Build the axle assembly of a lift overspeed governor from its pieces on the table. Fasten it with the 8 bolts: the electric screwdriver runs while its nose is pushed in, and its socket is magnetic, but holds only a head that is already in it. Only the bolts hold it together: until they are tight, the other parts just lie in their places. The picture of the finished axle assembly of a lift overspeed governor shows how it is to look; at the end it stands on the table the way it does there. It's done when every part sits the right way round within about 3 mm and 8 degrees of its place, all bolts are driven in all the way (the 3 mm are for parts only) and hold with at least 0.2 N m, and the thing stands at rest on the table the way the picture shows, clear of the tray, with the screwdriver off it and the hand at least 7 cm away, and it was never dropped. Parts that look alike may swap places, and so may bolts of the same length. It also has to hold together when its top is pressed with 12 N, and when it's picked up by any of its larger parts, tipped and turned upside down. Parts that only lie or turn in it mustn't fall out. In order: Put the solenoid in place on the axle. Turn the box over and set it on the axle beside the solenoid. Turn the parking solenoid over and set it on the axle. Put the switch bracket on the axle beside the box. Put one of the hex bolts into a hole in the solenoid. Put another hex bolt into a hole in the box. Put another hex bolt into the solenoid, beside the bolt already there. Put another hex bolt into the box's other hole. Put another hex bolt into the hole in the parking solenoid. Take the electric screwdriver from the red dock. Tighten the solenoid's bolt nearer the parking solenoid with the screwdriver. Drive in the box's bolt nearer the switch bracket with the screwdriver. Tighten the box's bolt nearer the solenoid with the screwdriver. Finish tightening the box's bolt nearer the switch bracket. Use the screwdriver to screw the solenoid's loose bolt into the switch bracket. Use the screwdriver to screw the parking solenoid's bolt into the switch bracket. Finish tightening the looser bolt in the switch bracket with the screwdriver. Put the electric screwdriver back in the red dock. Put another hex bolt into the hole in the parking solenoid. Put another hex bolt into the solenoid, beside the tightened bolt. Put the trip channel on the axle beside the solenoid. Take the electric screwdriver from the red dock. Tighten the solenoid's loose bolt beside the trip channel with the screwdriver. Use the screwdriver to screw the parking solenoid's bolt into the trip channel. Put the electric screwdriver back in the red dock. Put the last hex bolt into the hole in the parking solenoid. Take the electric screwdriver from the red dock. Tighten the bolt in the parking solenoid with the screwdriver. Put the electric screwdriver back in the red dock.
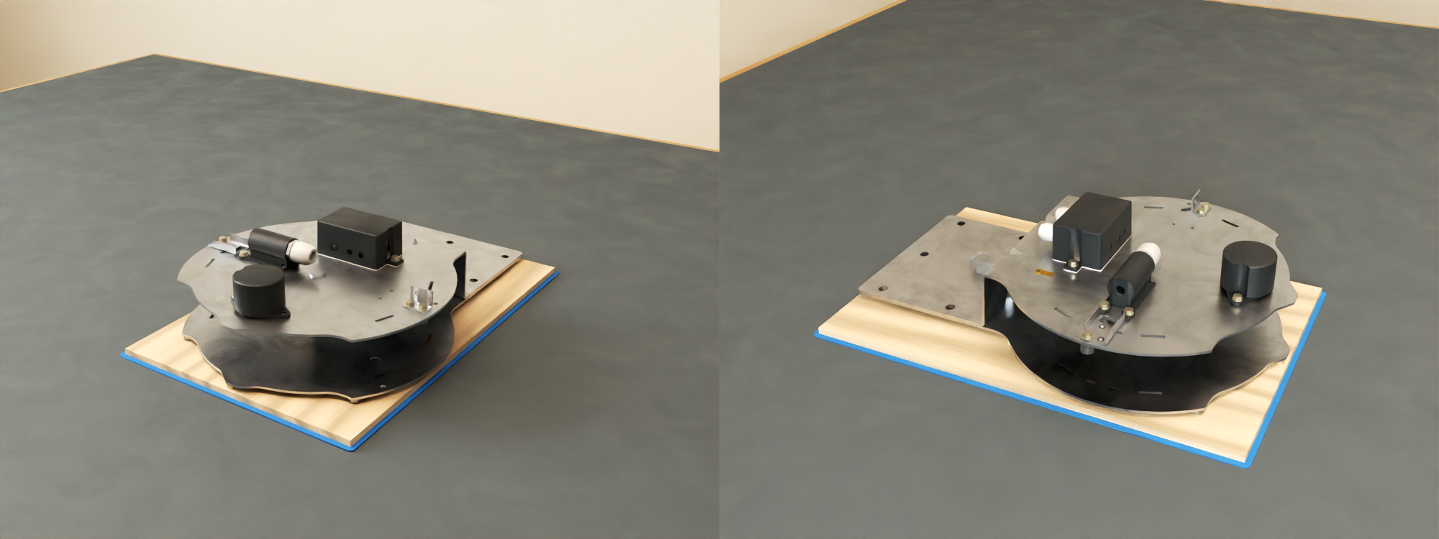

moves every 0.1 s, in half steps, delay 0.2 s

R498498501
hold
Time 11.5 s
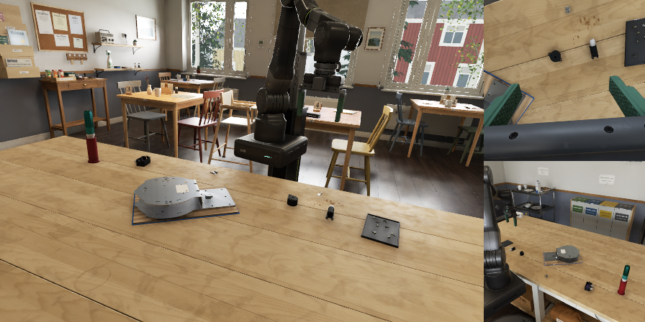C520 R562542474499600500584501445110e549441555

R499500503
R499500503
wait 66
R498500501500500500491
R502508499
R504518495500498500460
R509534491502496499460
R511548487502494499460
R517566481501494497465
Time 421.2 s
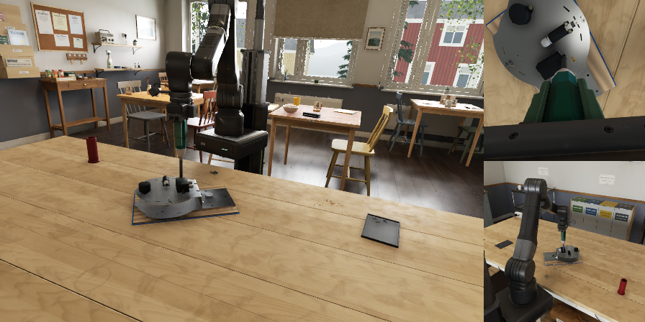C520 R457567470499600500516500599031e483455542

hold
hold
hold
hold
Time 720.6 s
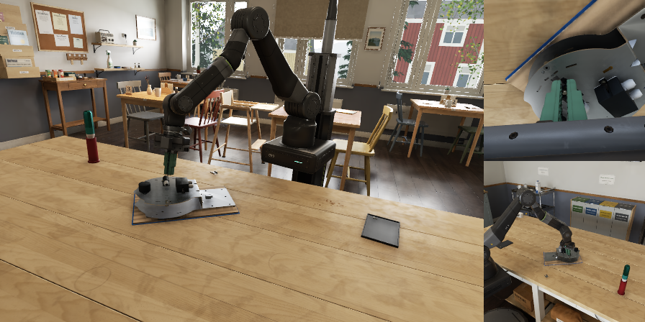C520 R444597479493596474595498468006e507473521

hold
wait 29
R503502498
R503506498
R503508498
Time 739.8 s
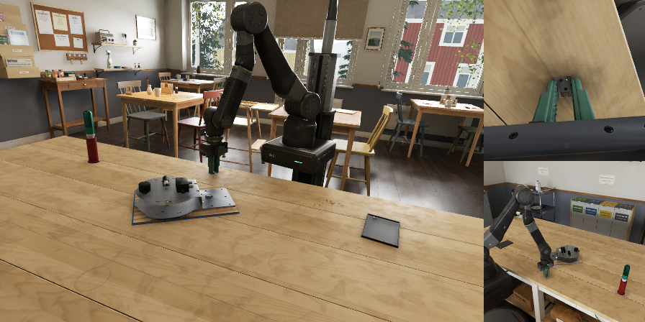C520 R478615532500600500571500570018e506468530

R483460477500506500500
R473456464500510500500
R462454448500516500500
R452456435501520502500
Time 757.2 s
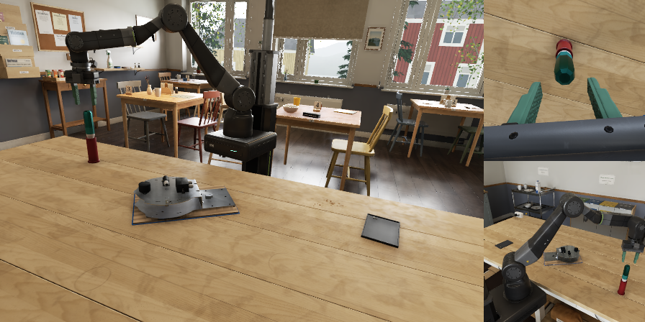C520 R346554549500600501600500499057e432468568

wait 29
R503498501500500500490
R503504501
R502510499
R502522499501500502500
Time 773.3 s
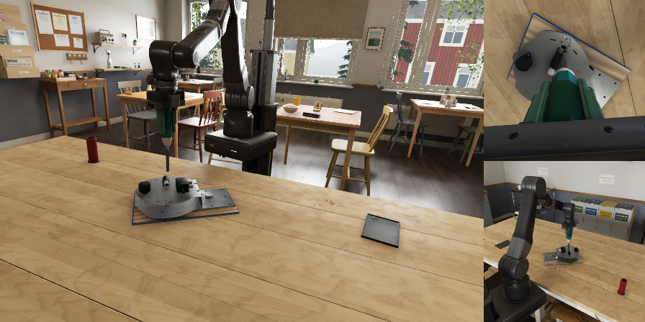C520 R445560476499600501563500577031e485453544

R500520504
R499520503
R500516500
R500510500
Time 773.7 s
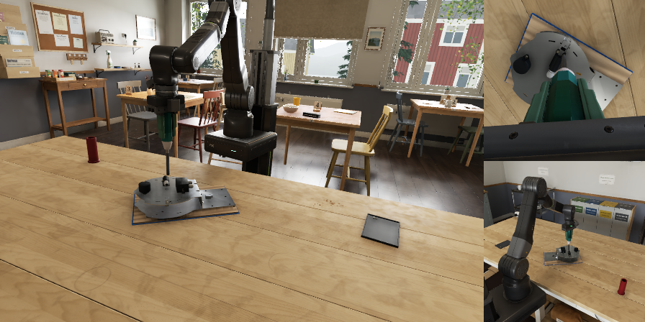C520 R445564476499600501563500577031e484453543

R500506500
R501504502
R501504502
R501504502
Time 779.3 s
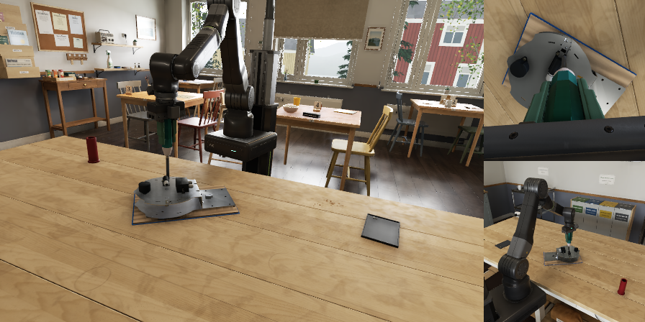C520 R445568476498600502563500577031e483455540

hold
hold
R501506502
hold
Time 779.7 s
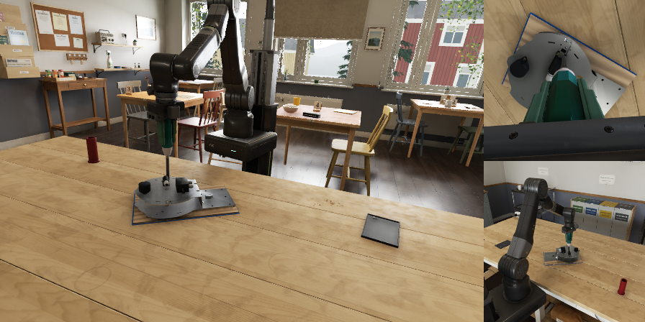C520 R445568476498600502563500577031e483455540

hold
hold
hold
hold
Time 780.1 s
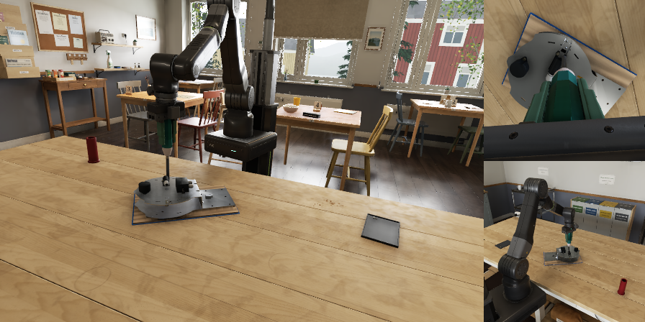C520 R445568476498600502563500577031e483455540

hold
hold
R501506502
hold
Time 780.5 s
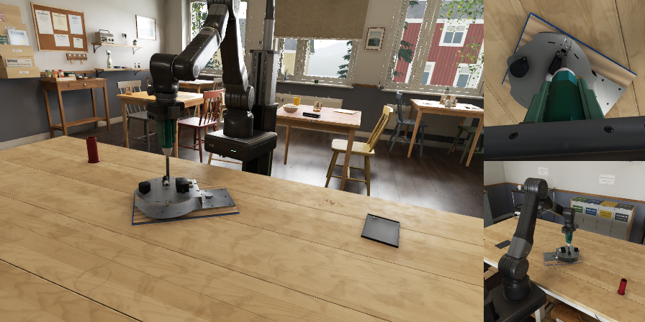C520 R445568476498600502563500577031e483455540

hold
hold
hold
hold
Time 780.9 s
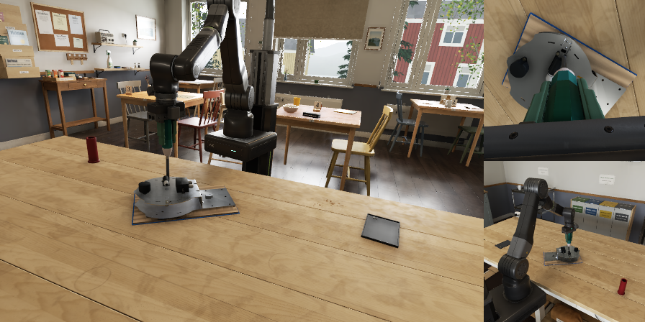C520 R445569476498600502563500577031e483455540

hold
hold
hold
R499506503
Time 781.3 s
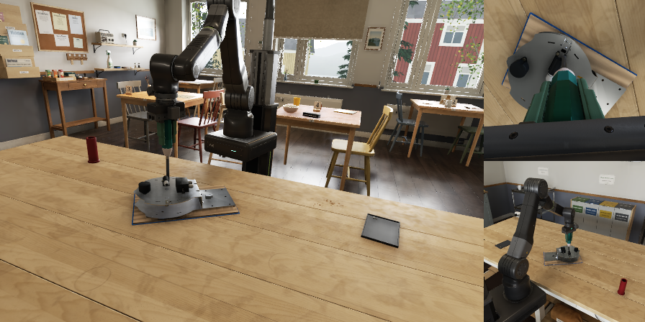C520 R445569476498600502563500577031e483456540

hold
R501504502
R501504502
hold
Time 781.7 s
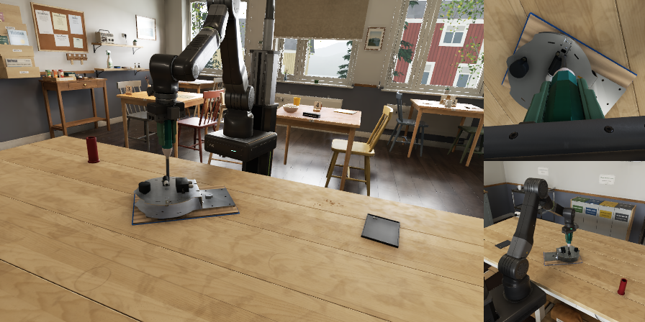C520 R444569476499600501563500577031e483456540

hold
hold
R501506502
hold
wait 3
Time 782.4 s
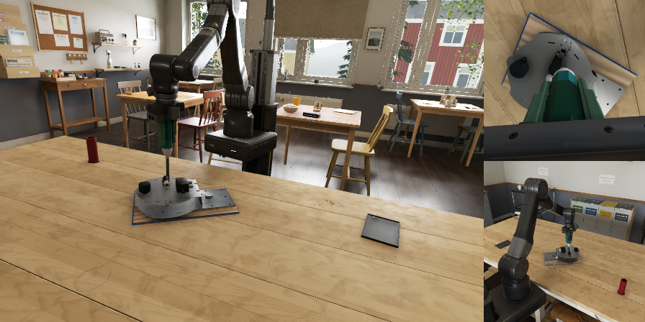C520 R445569476499600502563500577031e483456540

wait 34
R501504502
R501500502
R500492500
R497482499
R492472493
R480456481
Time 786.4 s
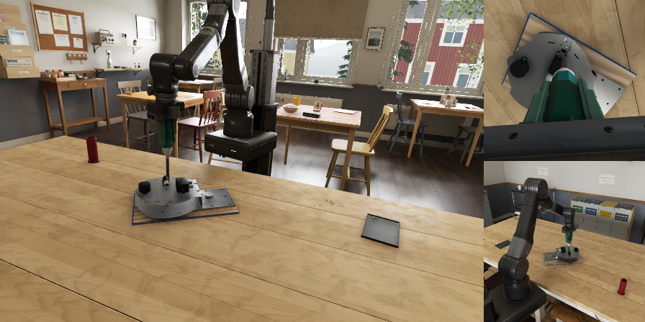C520 R445568476499600502563499577031e483455540

R470456466
R460464449
R453474448
R458488453
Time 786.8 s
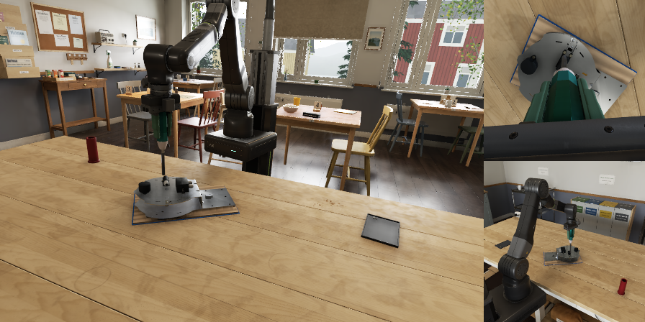C520 R441561472499600502563499577031e482456540

R468498463
R478502478
R488502491
R496498497
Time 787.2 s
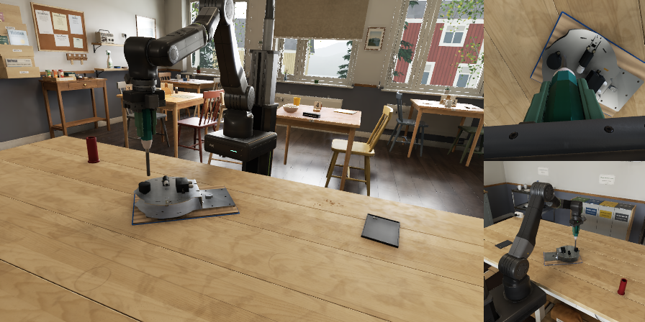C520 R432559461499600502563499577031e477462533

hold
hold
hold
hold
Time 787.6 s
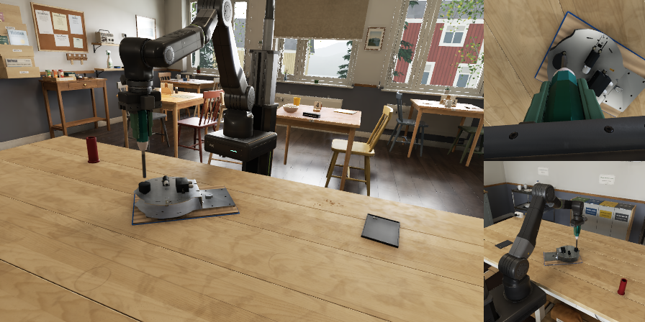C520 R430559460499600501563500577031e476463531

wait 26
R499498503
R499504503
R498510505
R498518505
R497520504
R498520501
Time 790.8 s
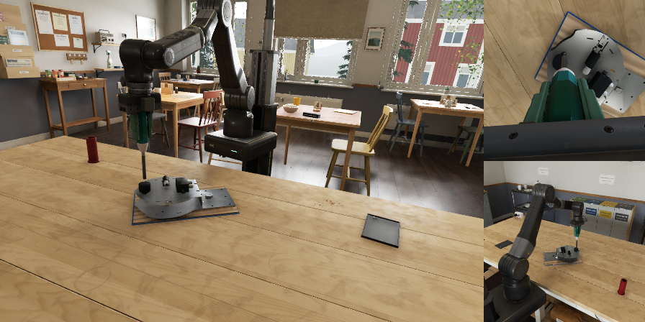C520 R430561460499600501563500577031e476464531

R501514502
R503508501
R503504501
R501504502
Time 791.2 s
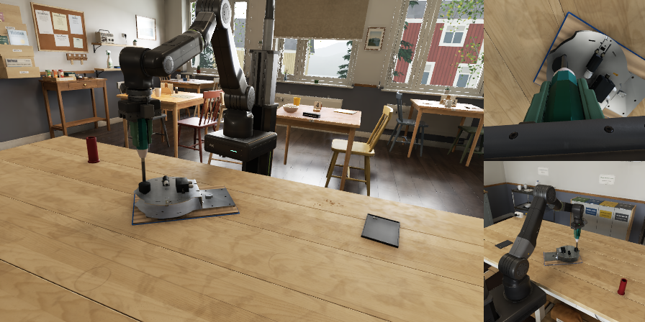C520 R430566460499600501563500577031e475465530

R499506503
hold
R501506502
hold
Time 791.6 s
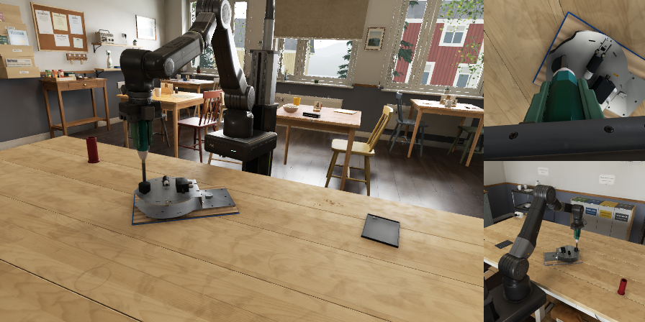C520 R430567460498600502563500577031e475466529

R501504502
R501502502
R501500502
R501498502
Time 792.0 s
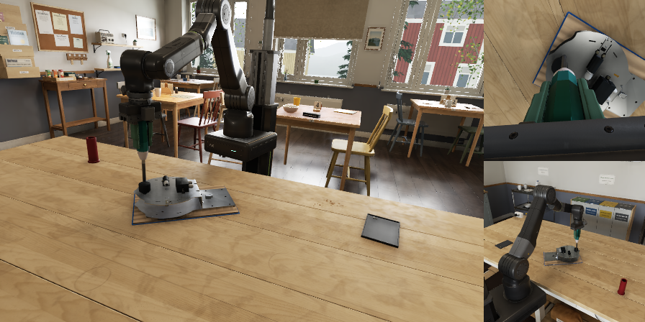C520 R430567460498600502563500577031e475466529

R501498502
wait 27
R499496503
R499494503
R501488502
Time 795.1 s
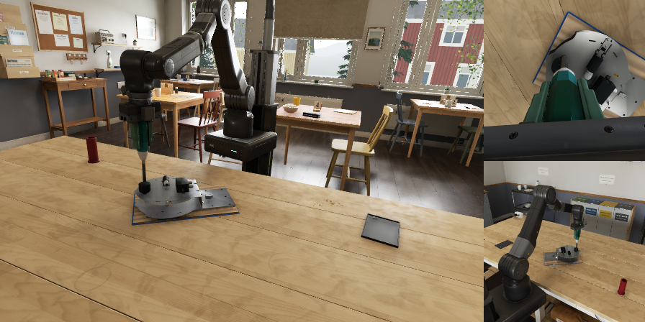C520 R430567460498600502563500577031e475466529

R501484502
R499480503
R499478503
R501472502
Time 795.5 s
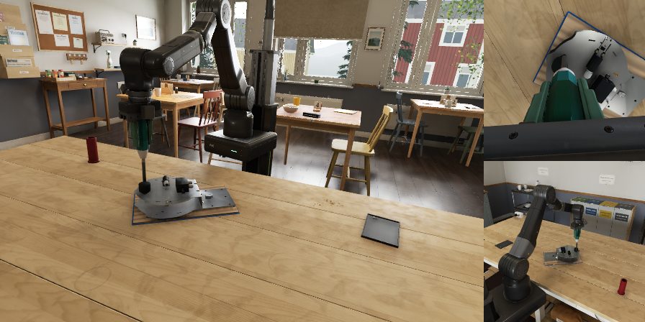C520 R430566460499600501563500577031e475465530

R503470501
R504476500
R504486500
hold
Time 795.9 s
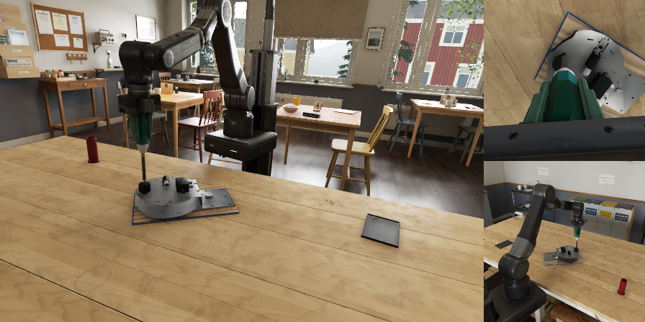C520 R430561460499600501563500577031e476464531

hold
R499496503
hold
hold
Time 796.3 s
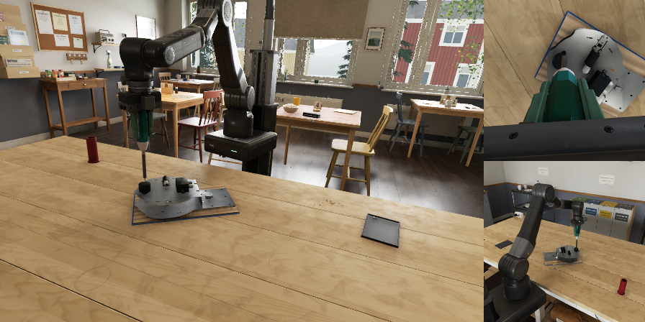C520 R431559460499600501563500577031e476463531

hold
hold
hold
hold
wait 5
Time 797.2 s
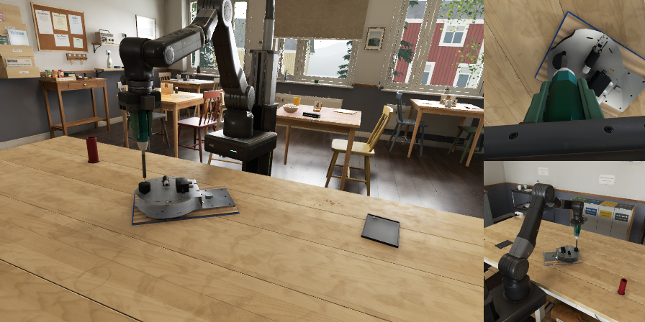C520 R430559460499600501563500577031e476463531

hold
hold
hold
hold
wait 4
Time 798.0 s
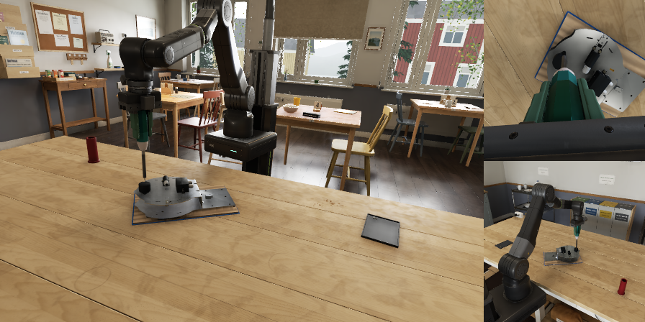C520 R430559460499600501563500577031e476463531

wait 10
R502496503
R506492510
R509488520
R516484537
R526484554
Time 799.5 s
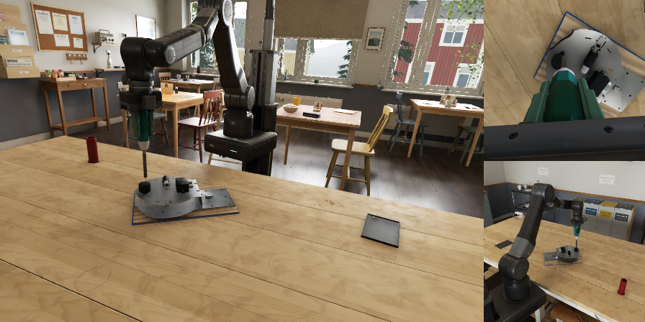C520 R431559461499600501563500577031e477463532

R533488568
R536494574
R532504567
R526512554
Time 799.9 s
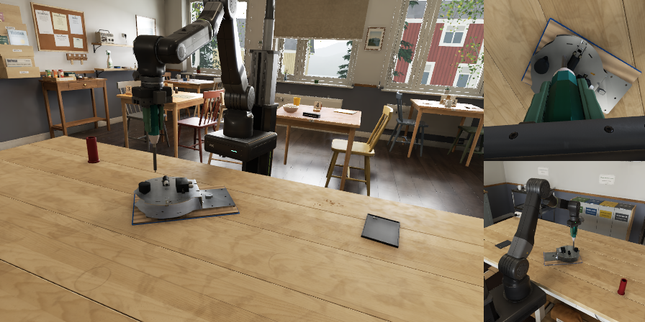C520 R437557473498600501563500577031e480456541

R519512538
R513506523
R506500510
hold
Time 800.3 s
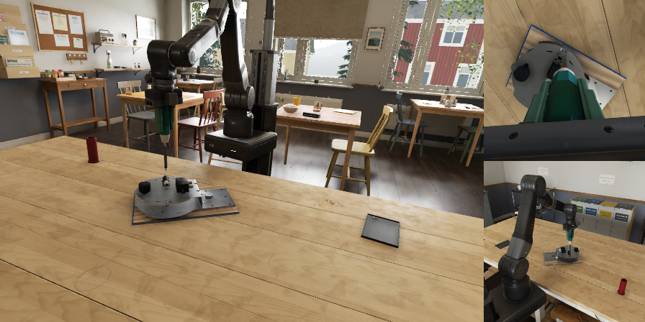C520 R442560483499600501563500577031e484451548

hold
hold
hold
hold
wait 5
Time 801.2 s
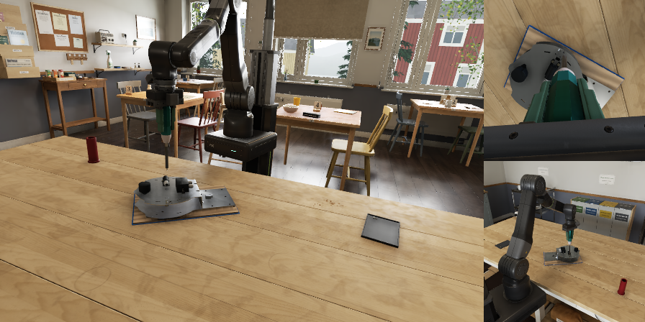C520 R442560483499600501563500577031e484450549

hold
hold
hold
hold
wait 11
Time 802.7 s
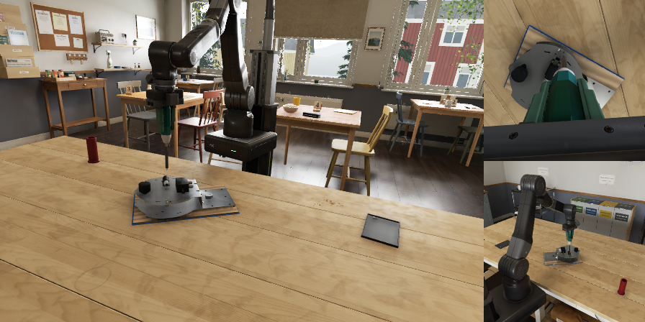C520 R442560483499600501563500577031e484450549

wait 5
R499498503
R499500503
R497504504
R497510504
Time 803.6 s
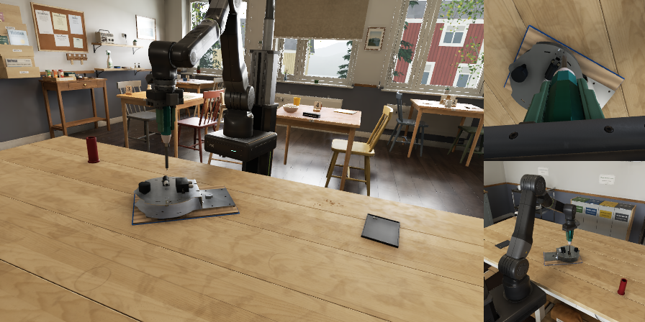C520 R442560483499600501563500577031e484450549

R497516504
R497516504
R499514503
R501510502
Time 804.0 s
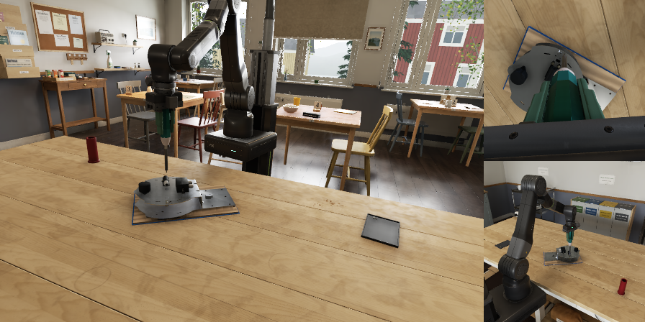C520 R442563483499600501563500577031e483451547

R501506502
hold
hold
hold
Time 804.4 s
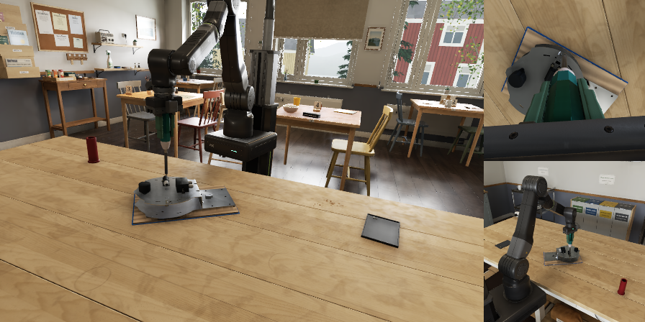C520 R441566483499600501563500577031e483452546

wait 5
R501500502
R501502502
R501502502
hold
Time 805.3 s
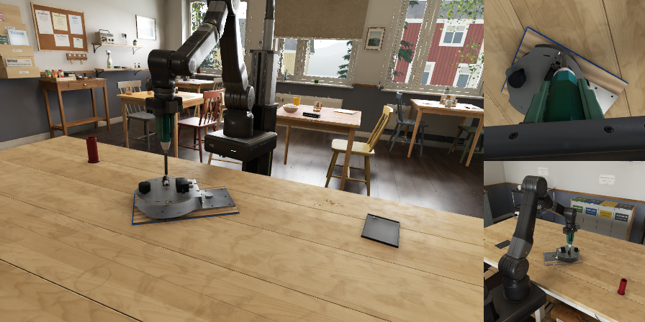C520 R441566484499600501563500577031e483452546

hold
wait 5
R501498502
hold
hold
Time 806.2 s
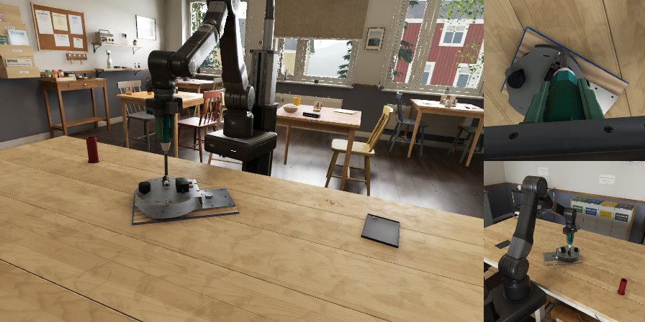C520 R441567483499600501563500577031e482452546

hold
R499498503
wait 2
R501500502
R501502502
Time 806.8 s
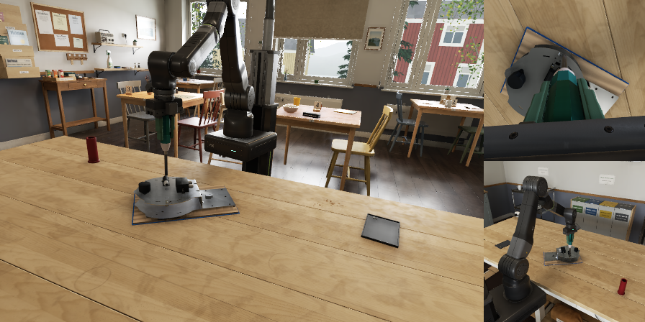C520 R441567484499600501563500577031e482452545

hold
R501500502
hold
hold
hold
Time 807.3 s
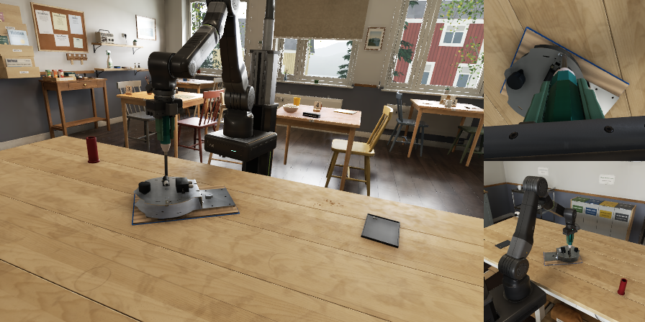C520 R441567484499600502563500577031e482453545

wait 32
R499502503
hold
R499504503
R501506502
R501508502
hold
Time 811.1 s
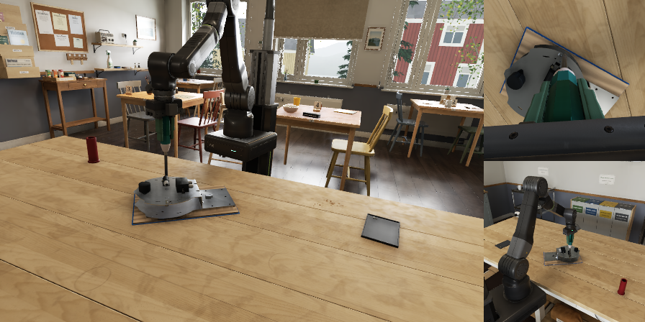C520 R441568484499600501563500577031e482453545

R499506503
hold
hold
hold
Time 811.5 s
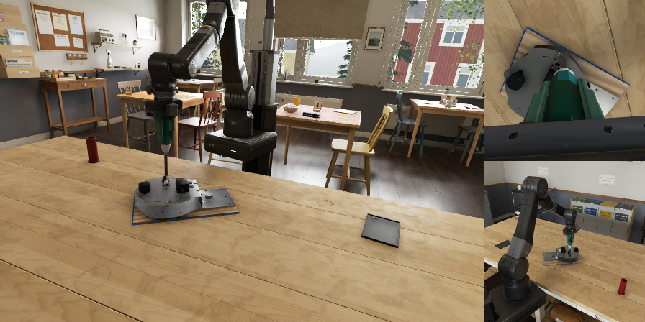C520 R441568484499600501563500577031e482453545

hold
R501506502
hold
hold
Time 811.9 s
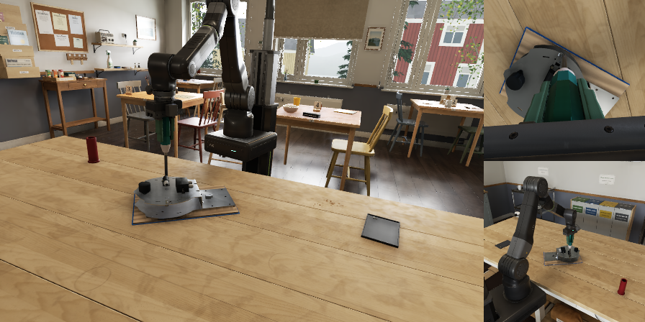C520 R441568484499600501563500577031e482453545

hold
hold
hold
hold
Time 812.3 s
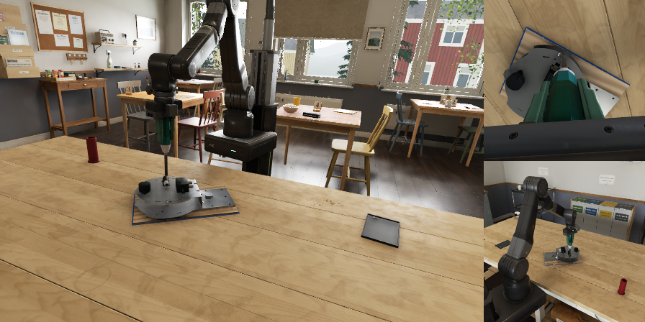C520 R441568484499600501563500577031e482453544

hold
hold
hold
R500506500
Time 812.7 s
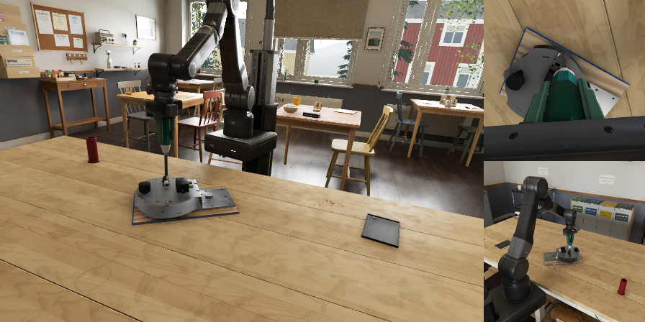C520 R441569484499600501563500577031e482453544

hold
hold
hold
hold
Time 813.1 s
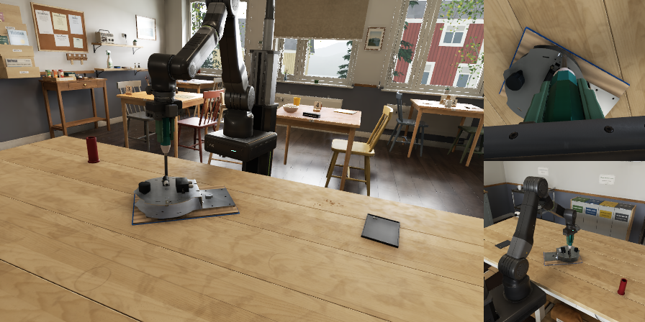C520 R441569483499600502563499577031e482453544

hold
R499506503
hold
hold
